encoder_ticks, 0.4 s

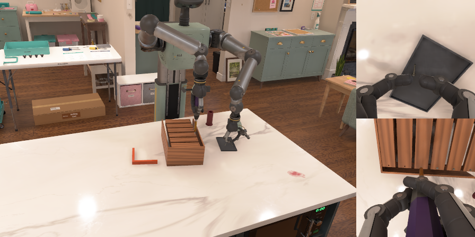R joints 122 19 -126 96 -62 24 -9, 569 -122 1025, 4 0 -100, -99 13 -4, 23, tips 0 -10 144, 23 -9 141, 0 30 146, -23 -9 141. L joints 87 13 -120 72 -63 5 -114, 578 120 789, -2 5 -100, 10 -99 -5, 8, tips 0 14 129, 23 -102 129, 0 -12 130, -23 -101 131. Torso joints 757. Base. Camera 1864 -816 1729, -81 36 -46, 38 92 5
3430,2268,614,3140,1346,2325,1950,23,0,-10,144,23,-9,141,0,30,146,-23,-9,141,3036,2200,686,2863,1329,2110,754,8,0,14,129,23,-102,129,0,-12,130,-23,-101,131,757,0,0,2048

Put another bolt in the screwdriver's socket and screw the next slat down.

3428,2268,614,3140,1347,2323,1950,8,0,14,129,23,-9,141,0,-5,132,-23,-9,141,3036,2200,686,2863,1329,2110,754,8,0,14,129,23,-102,129,0,-12,130,-23,-103,128,757,0,0,2048
